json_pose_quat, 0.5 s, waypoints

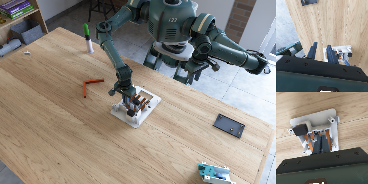R 510 26 89, -2 -1 -100, 0 -100 1, 4. L 331 310 266, 0 0 -100, 94 -35 0, 31. Base. Camera 1104 520 1027, -55 -38 -75, -57 82 0
{"right": {"position": [0.510, 0.026, 0.089], "rotation": [0.004, 1.000, -0.002, -0.010], "gripper": 0.004}, "left": {"position": [0.331, 0.310, 0.266], "rotation": [0.001, -0.822, -0.570, 0.000], "gripper": 0.031}, "base": [0.000, 0.000, 0.000]}

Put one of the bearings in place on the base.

{"right": {"position": [0.510, 0.026, 0.076], "gripper": 0.000}, "left": {"position": [0.331, 0.310, 0.267]}}
